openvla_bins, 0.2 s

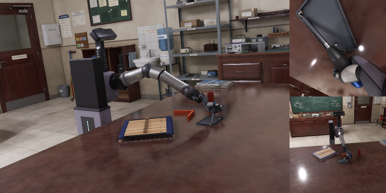R 439 59 1768, 92 -2 -40, 22 87 44, 0, tips 14 41 102, 18 48 103, 4 36 103, -10 46 101. Base. Camera 526, -11 -97 -20

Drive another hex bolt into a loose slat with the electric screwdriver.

127 127 128 128 128 128 0 128 128 128 128 128 128 128 127 127 128 128 128 128 128 128
